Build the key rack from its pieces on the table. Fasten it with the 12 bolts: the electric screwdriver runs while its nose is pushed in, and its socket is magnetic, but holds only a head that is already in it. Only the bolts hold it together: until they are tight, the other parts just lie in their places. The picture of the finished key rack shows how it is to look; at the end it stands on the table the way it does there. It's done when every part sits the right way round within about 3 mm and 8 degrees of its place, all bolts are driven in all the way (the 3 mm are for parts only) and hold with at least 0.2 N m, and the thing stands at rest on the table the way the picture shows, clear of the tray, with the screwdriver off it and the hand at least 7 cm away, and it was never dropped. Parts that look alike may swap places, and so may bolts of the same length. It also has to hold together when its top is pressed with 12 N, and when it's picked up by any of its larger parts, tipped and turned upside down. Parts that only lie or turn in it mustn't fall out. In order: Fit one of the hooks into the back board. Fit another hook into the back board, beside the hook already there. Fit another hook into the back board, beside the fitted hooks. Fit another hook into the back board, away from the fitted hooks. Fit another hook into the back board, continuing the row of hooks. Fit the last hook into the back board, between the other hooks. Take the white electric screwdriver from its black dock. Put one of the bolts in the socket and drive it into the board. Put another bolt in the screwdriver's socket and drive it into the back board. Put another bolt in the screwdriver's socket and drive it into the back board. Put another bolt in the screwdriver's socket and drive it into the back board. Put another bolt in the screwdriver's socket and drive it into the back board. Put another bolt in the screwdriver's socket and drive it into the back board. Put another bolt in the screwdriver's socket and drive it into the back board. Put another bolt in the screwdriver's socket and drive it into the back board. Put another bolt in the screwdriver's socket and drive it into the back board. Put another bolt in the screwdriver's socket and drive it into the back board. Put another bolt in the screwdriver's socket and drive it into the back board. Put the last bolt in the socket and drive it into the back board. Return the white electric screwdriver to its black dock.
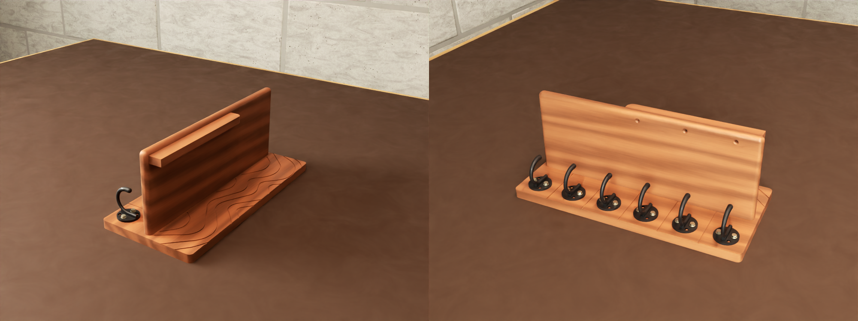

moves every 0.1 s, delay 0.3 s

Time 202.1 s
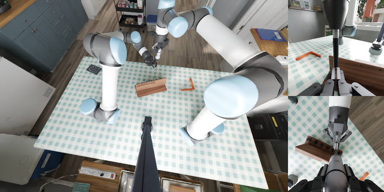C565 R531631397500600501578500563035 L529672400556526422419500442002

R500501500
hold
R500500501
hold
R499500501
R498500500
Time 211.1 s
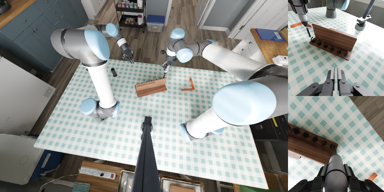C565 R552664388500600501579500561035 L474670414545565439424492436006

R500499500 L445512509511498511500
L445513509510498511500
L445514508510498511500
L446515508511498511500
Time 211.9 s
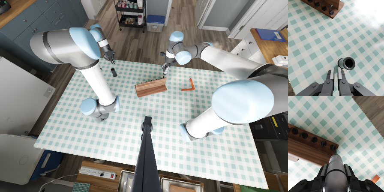C565 R552666388499600501579500561035 L427679422525590465432491428006

L448521511512497510500
L450523511511497510500
L455523510511498510500
L461523508510498509500
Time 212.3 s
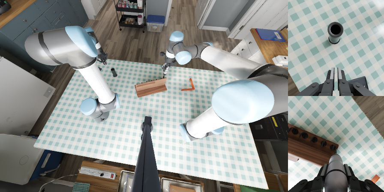C565 R552666388499600501579500561035 L404687427513597481436494423006

L469522506508498507500
L478519504506499505500
L487516502504499503500
L494512501503499502500
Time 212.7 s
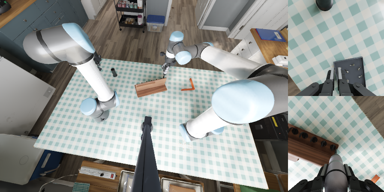C565 R552666388499600501579500561035 L384697431501600497440498420006

L498507501
hold
hold
hold
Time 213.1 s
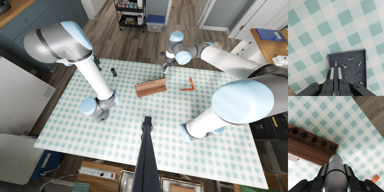C565 R552666388500600501579500561035 L378703432497600503442500419006

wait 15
R499500500 L500501500
R498501500 L500502500
R496502499 L500504500
R495502499 L500505501
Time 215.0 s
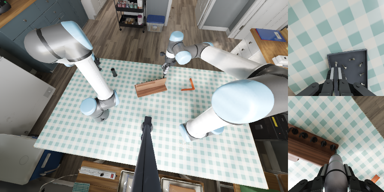C565 R552666388500600501579500561035 L378704433496600503441500419006

R496503499 L500506501
R498503500 L500507500
R499503500 L501506499
R500502500 L500504499
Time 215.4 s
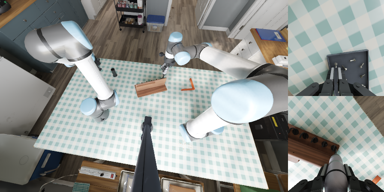C565 R550668388500600501579500561035 L378706433496600503441500419006

R500501500
R500500500
L500502500499500500493
hold
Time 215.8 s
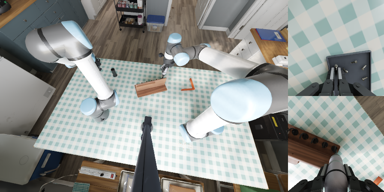C565 R550669388500600501579500561035 L378707433496600504441501419006

L500503499
hold
hold
hold
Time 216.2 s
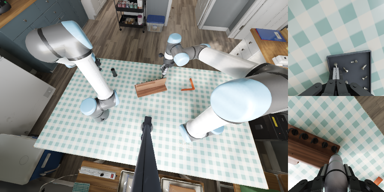C565 R550669388500600501579500561035 L378707433496600503441500419000

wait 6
R500500500 L501503499500500500514
R500501500 L500503499500500500504
R500502500 L500502499
R500503500 L499500500
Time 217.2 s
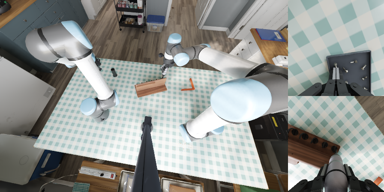C565 R550669388500600501579500561035 L378707433496600503441500419000

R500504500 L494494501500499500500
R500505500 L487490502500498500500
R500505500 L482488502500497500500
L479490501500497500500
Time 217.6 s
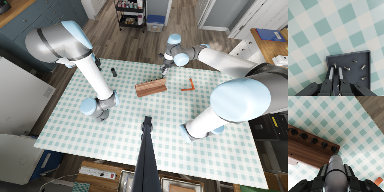C565 R550670388500600501579500561035 L377707433496600503442500419010

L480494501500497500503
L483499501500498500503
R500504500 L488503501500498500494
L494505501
